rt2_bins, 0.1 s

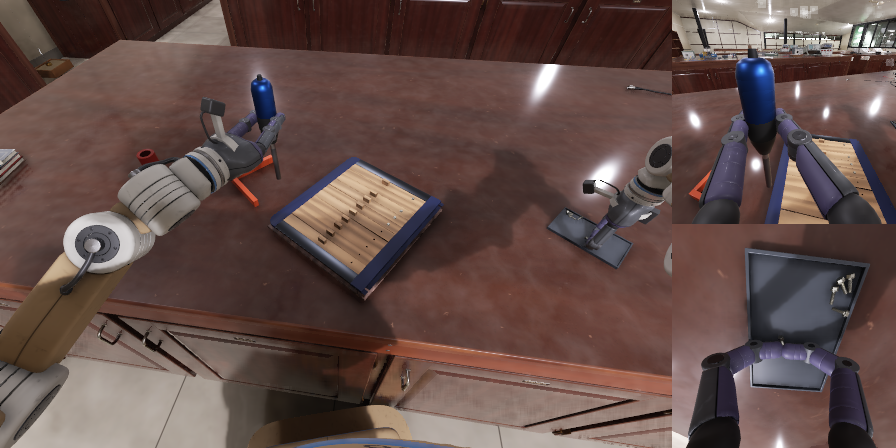R 421 -636 -2, 1 0 -100, 60 -80 0, 0, tips 0 -8 127, 0 5 125. L 572 22 265, 78 -62 -6, -62 -79 4, 24, tips 0 -7 151, 0 -47 156. Base. Head -8 50. Camera 102 -11 545, 63 -9 -77, -14 -99 0

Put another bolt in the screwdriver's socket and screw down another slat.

0 128 128 128 128 128 128 255 128 129 127 128 126 127 128 128 128 128 128 128 236 128 128 128 128 128 128 128 128 128 128 128
